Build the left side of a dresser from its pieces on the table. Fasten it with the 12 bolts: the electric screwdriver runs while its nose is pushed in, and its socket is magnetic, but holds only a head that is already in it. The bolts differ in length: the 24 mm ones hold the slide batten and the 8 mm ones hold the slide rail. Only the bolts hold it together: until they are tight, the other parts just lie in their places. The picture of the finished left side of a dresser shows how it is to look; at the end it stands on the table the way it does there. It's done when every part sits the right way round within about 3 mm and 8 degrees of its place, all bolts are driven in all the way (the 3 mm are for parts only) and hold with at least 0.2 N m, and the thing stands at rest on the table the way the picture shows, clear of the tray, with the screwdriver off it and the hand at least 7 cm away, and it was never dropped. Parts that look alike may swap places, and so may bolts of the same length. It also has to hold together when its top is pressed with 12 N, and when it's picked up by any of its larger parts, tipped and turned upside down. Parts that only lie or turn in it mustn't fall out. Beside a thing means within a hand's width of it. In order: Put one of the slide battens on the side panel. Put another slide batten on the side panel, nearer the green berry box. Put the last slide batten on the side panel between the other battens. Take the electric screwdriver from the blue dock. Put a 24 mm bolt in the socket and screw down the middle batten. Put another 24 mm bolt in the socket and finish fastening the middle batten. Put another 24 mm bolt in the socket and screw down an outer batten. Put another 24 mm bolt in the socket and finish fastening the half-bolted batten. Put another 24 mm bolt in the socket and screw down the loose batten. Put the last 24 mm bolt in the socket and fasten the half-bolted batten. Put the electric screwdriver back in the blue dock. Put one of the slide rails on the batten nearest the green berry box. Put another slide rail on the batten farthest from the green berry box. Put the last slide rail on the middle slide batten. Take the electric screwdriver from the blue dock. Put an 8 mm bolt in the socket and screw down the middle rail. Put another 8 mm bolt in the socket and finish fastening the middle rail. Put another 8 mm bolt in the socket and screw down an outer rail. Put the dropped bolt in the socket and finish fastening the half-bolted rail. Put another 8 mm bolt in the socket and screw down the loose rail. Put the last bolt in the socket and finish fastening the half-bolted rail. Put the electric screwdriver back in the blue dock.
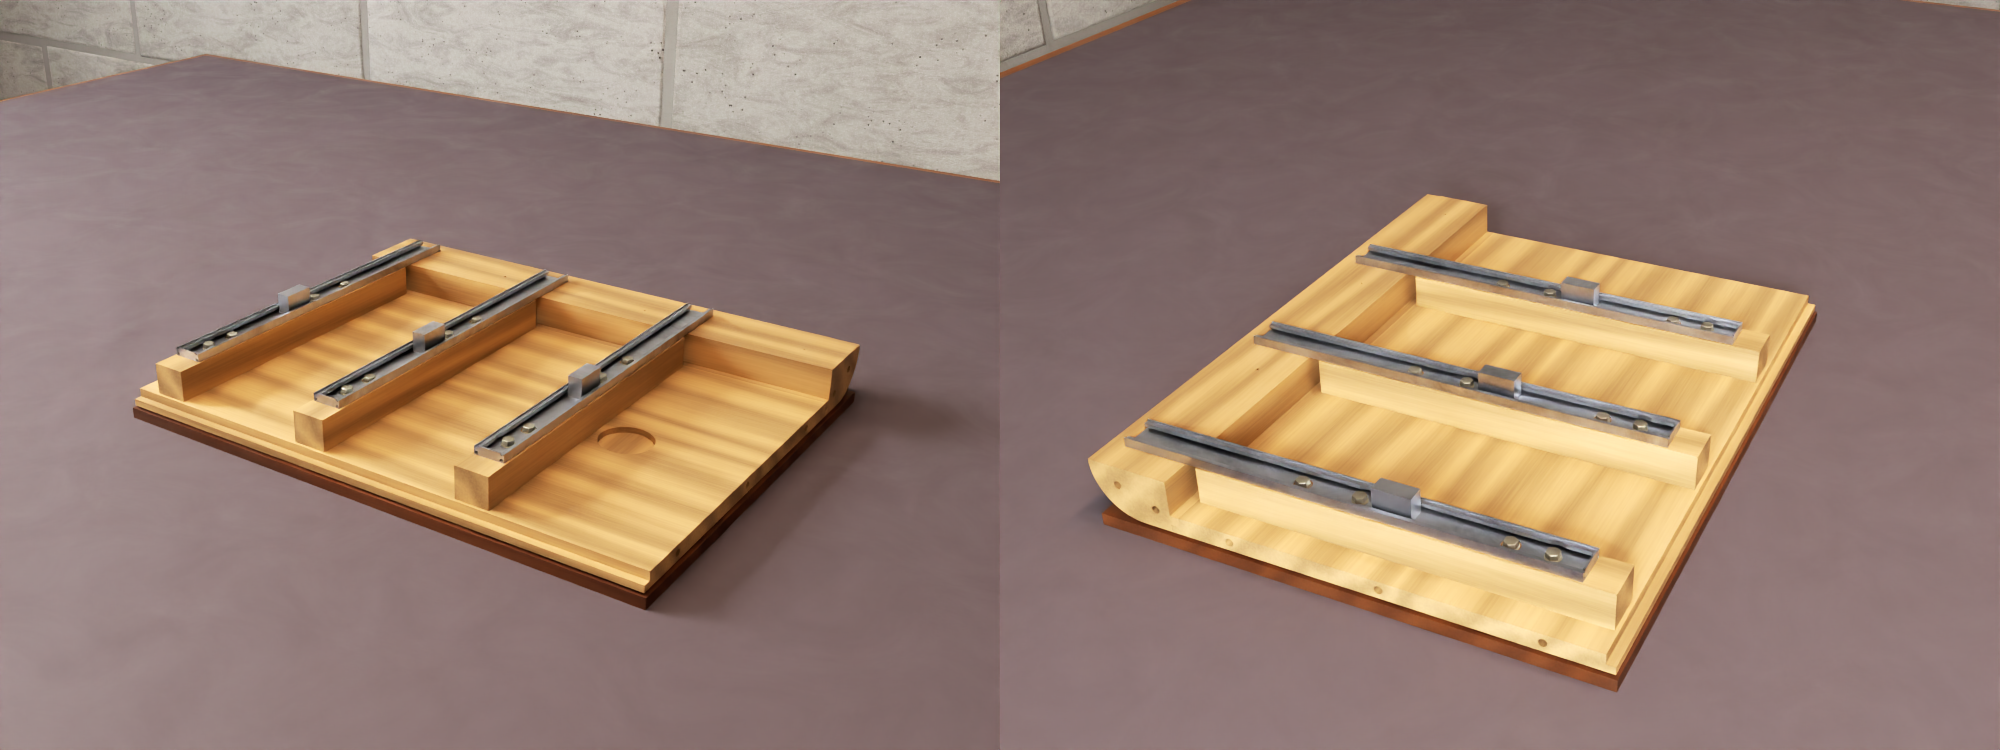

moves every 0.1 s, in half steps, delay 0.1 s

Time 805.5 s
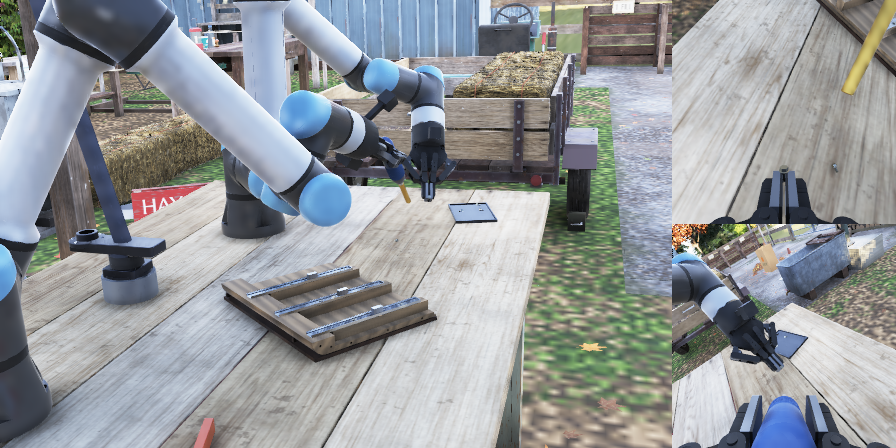C517 R520577595554539574561541433031 L542612642490578438401490504002

L459510455481542489500
L474508470488528495500
L485508481494516496500
L493506490
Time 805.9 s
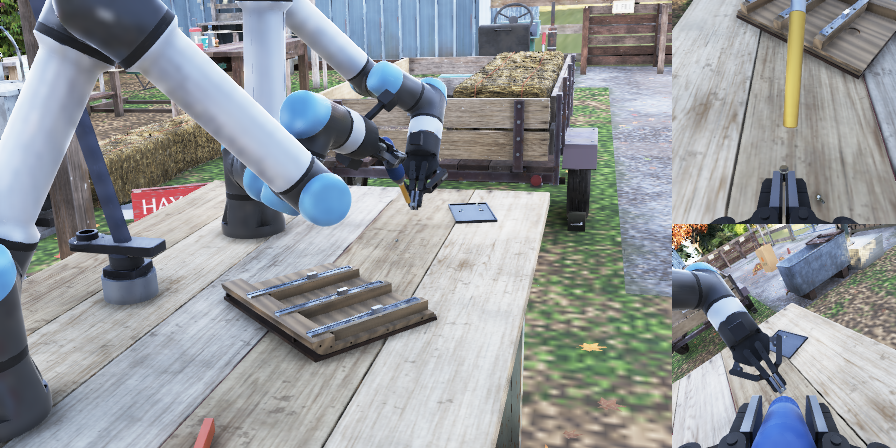C517 R520577595554539574561541433031 L534614633477571433405500533002

L498502496498502500500
hold
hold
hold
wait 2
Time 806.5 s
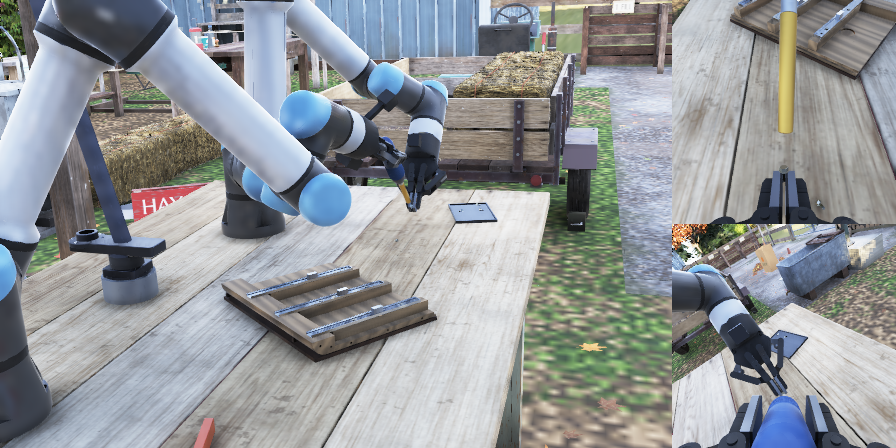C517 R520577595554539574561541433031 L533614633476570433406500533002

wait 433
R502500502
R502500504
R504502506
R505502508500498502500
